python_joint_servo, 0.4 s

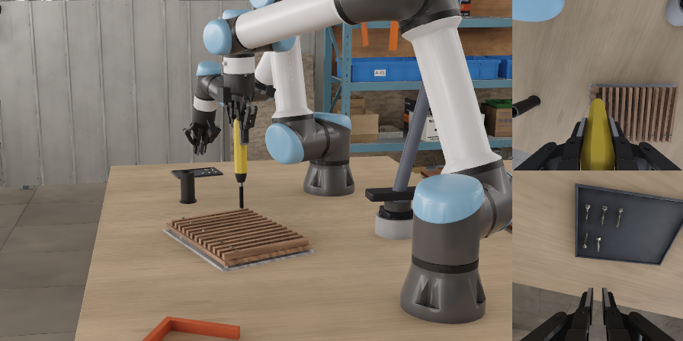R joints -58 10 133 160 94 12, 412 -770 71, 11 -29 -95, 94 33 0, 12. L joints 51 21 83 103 90 -108, 353 -153 226, -2 0 -100, -36 93 0, 29. Camera 569 1569 539, -14 -96 -23, -99 15 0
right.servo_j([-1.018, 0.176, 2.315, 2.797, 1.636, 0.209])
right.gripper.move(0.012)
left.servo_j([0.886, 0.362, 1.450, 1.805, 1.566, -1.884])
left.gripper.move(0.029)

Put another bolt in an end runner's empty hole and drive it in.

left.servo_j([0.886, 0.364, 1.458, 1.815, 1.566, -1.885])
left.gripper.move(0.019)
